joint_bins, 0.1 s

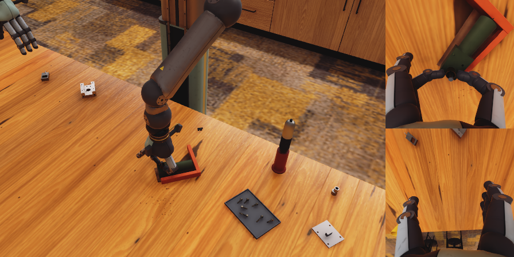R joints 108 36 -118 96 -72 13 58, 559 -229 1079, 0 0 -100, 0 100 0, 126, tips 0 -75 145, 23 74 147, 0 74 147, -23 74 147. L joints 68 39 -107 61 -55 3 13, 549 354 799, -4 -5 -100, 20 98 -5, 21, tips 0 22 129, 23 -78 145, 0 -16 130, -23 -87 141. Torso joints 875. Base. Camera 1128 845 1679, -61 -39 -69, -54 84 0

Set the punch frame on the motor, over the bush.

128 128 128 128 128 128 128 255 128 128 128 128 128 128 128 128 128 128 128 128 128 128 128 128 128 128 128 45 128 128 128 128 123 125 128 128 128 128 126 126 128 128 128 128
